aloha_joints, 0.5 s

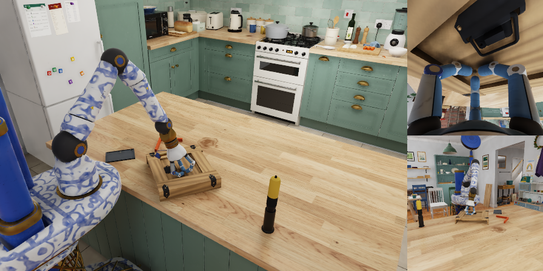R joints -7 41 -23 122 -11 8 6, 468 -162 46, 14 -31 -94, 98 -6 17, 14, tips 0 -15 132, 13 7 132, -13 7 133. Torso joints 533. Base. Camera -385 -884 868, 71 51 -49, 58 -81 0
[-0.114, 0.715, -0.395, 2.126, -0.189, 0.143, 0.109, 0.10, 0.000, -0.015, 0.132, 0.013, 0.007, 0.132, -0.013, 0.007, 0.133, 0.533, 0.000, 0.000, 0.000]

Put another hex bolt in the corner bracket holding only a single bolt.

[-0.115, 0.724, -0.395, 2.124, -0.187, 0.135, 0.111, 0.00, 0.000, -0.007, 0.133, 0.006, 0.003, 0.133, -0.007, 0.004, 0.133, 0.533, 0.000, 0.000, 0.000]
